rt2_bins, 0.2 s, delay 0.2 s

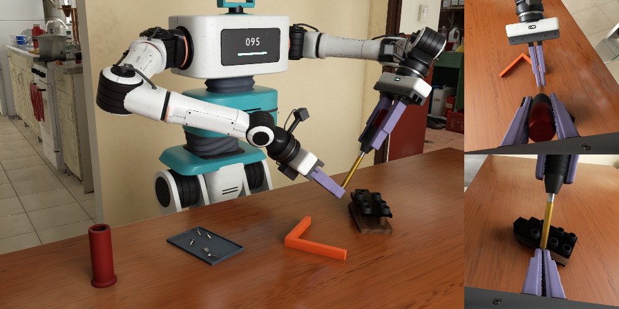R 491 -10 83, 20 74 -64, 96 -26 0, 3. L 513 69 196, -14 -51 -85, -97 26 0, 32. Base. Camera 1189 -802 480, -78 55 -29, 58 82 0

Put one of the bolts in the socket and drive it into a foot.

0 128 128 128 128 128 128 255 127 128 127 128 128 128 211 128 128 128
